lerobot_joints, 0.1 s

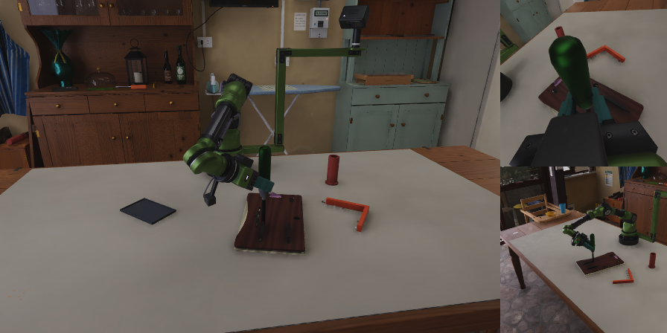R joints -6 58 -32 65 -2 154 150, 451 62 140, -42 75 -52, 87 49 0, 32. Camera 1257 -93 507, -92 14 -36, 15 99 0
{"j1.pos": -5.9, "j2.pos": 57.7, "j3.pos": -32.0, "j4.pos": 64.7, "j5.pos": -2.1, "j6.pos": 153.5, "j7.pos": 150.4, "grip.pos": 34}

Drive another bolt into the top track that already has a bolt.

{"j1.pos": -6.5, "j2.pos": 58.1, "j3.pos": -32.7, "j4.pos": 65.3, "j5.pos": -1.0, "j6.pos": 152.5, "j7.pos": 150.2, "grip.pos": 24}
